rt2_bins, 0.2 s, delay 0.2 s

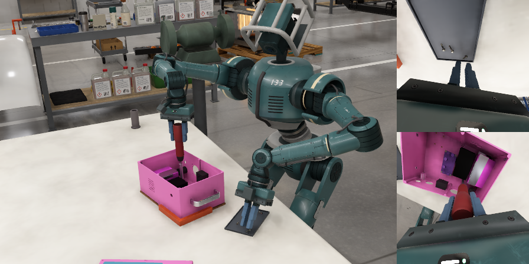R 463 -93 211, 1 1 -100, 50 -87 0, 34. L 490 265 34, 45 7 -89, -16 99 0, 12. Base. Camera 1348 1114 833, -58 -72 -38, -76 64 -5

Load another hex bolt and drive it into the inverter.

0 128 128 128 128 128 128 254 128 128 128 128 128 128 228 128 128 128
